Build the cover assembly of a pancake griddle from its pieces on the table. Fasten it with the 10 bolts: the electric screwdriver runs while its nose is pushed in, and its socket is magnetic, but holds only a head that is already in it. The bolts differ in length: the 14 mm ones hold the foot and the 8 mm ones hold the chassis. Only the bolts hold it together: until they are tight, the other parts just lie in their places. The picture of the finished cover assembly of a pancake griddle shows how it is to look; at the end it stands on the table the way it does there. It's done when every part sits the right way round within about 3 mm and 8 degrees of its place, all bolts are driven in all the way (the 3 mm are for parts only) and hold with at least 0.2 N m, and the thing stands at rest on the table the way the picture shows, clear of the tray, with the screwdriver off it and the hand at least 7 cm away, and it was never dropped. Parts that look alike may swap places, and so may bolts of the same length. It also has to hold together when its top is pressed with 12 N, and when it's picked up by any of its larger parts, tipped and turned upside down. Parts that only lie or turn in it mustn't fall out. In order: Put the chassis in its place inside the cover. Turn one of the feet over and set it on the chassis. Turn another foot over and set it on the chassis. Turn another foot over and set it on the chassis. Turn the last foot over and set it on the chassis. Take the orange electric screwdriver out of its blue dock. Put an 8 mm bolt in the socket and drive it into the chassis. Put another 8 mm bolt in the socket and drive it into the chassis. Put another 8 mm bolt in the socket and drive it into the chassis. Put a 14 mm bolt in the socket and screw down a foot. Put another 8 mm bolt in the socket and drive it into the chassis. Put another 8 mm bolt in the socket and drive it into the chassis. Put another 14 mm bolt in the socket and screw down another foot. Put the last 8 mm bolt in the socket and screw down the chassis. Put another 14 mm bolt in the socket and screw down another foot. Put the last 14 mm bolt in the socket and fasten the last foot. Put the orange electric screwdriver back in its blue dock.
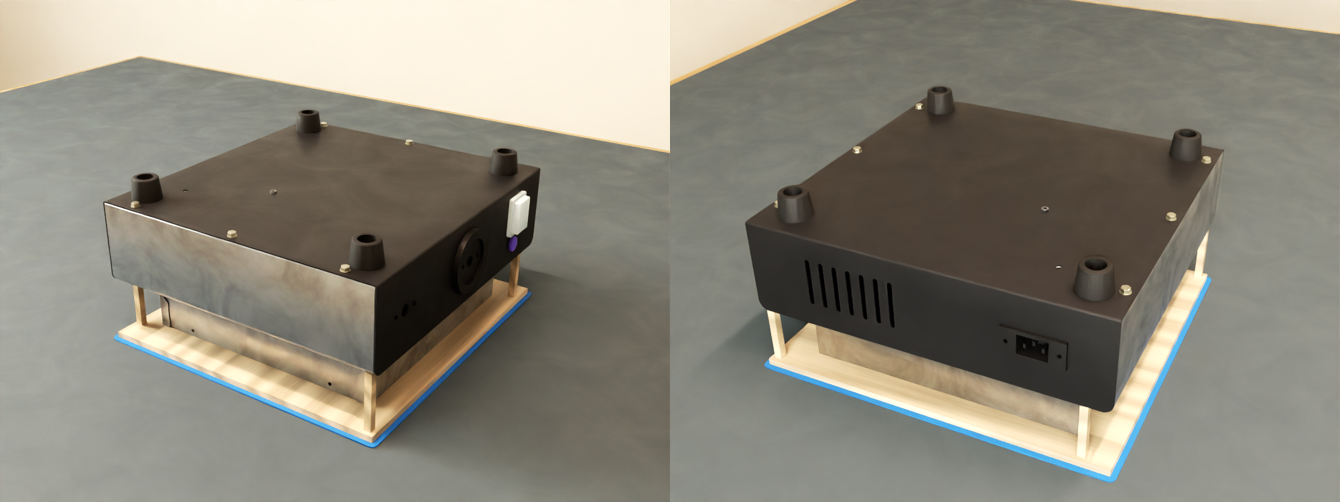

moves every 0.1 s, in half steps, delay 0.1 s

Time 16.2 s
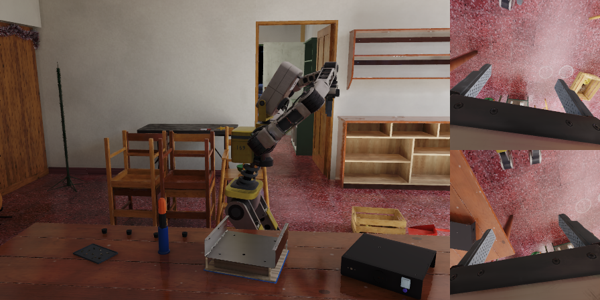C513 R625558706500600500519500598110e593536650 L646563785500600500519500598110e592533826

R489498469500512500500 L520498458501512499500 B507500486
R492500469500512500500 L521500459500512500500 B515499475
R493502467501510501500e483498472 L521502459499510501500 B522499464
R492502472501510501500 L519502459500510500500 B528499454
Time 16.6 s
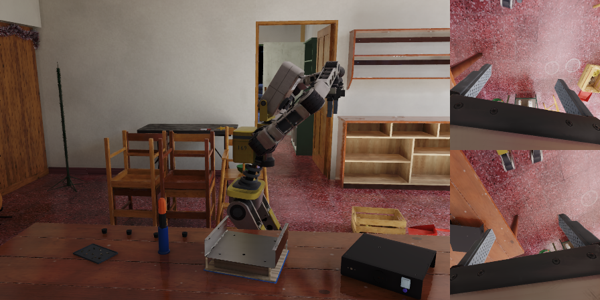C513 R625557695500600500531500595110e591536642 L655563772500600501531499595110e603530816

R489500474500510500500 L514500460500510500500 B534499445
R489500477500508500500 L511500466500510500500 B538498437
R492500480500508500500 L511502469500508500500 B542497431
R489500483500508500500 L506500472499506499500 B544497426
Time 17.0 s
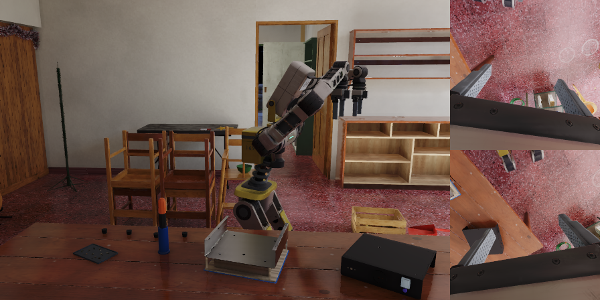C513 R629558673500600500551500586110e586536626 L676563741500600500552500586110e632528794

R489500489500506500500 L500500477499506499500 B546497422
R492500491500504500500 L500500483500504500500 B547496420
R494500494 L500500489 B548496420
R496500496 L499500493 B547497421
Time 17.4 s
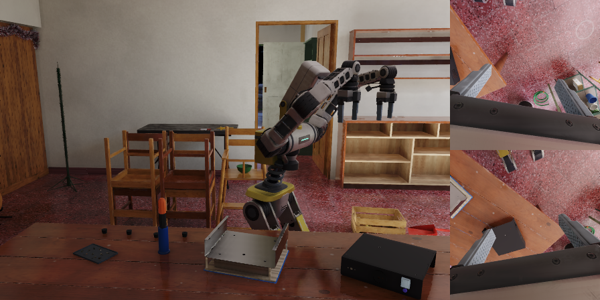C513 R630558646500600500573500568110e577537610 L694563698500600500573500568110e664527761

R500500500 L500500500 B545497424
R501498504 L500498508 B542497429
R504500504500498500500 L501498513500498500500 B539497435
R508500506500496500500 L503500517500496500500 B535498442
